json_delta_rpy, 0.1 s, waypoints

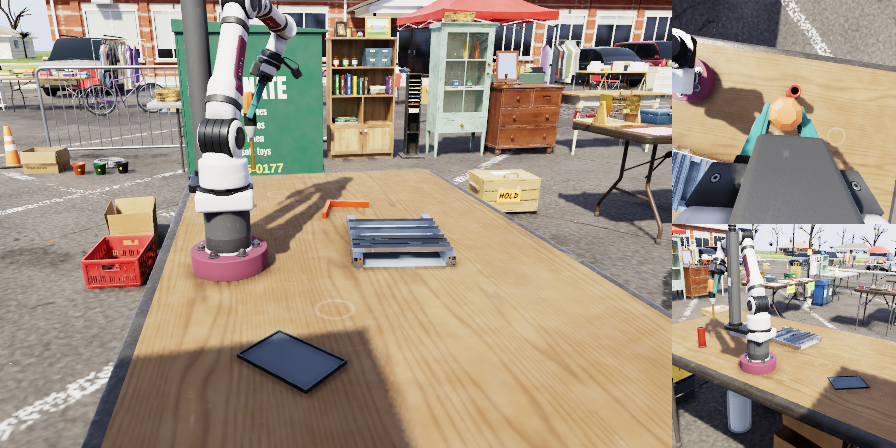R 68 365 302, -42 -3 -91, -5 100 -1, 34. Camera 49 -1078 455, 17 93 -32, 98 -18 0

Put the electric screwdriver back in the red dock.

{"arm": {"position": {"x": -41.3, "y": 22.3, "z": -0.5}, "rotation": {"roll": 0.4, "pitch": 0.5, "yaw": 7.0}, "grip": 0.01}}
